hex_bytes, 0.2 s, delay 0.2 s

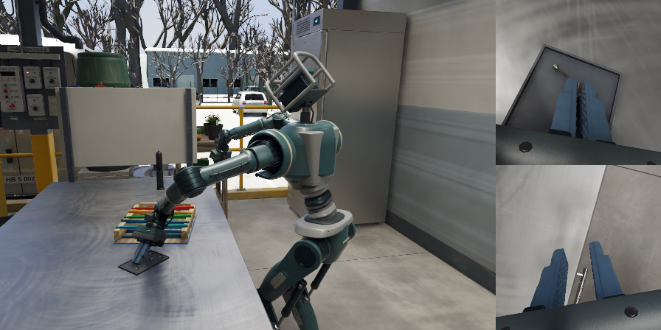R -162 470 1922, -23 93 30, 77 -1 64, 24. L -376 608 1144, -31 64 -70, -92 0 40, 6. Base. Camera 1387, 0 22 97, 100 -1 0

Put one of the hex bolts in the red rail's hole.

800800800800800800C7E88281976F80C7E47F8F82800800800
